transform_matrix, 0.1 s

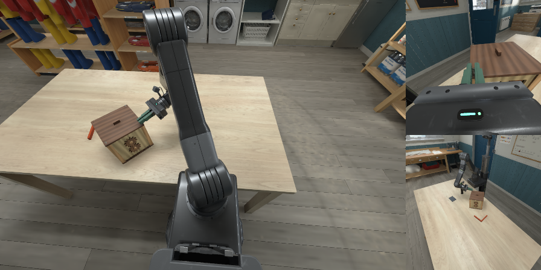R 366 335 206, -70 69 -21, 70 71 1, 6. Base. Camera -95 6 742, 59 4 -81, 7 -100 0
matrix: -0.153 0.700 -0.697 0.366 0.142 0.714 0.686 0.335 0.978 0.005 -0.209 0.206; gripper: 0.006
base: 0.000 0.000 0.000

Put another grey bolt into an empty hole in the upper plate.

matrix: -0.096 0.700 -0.707 0.368 0.087 0.714 0.695 0.334 0.992 0.006 -0.129 0.205; gripper: 0.000
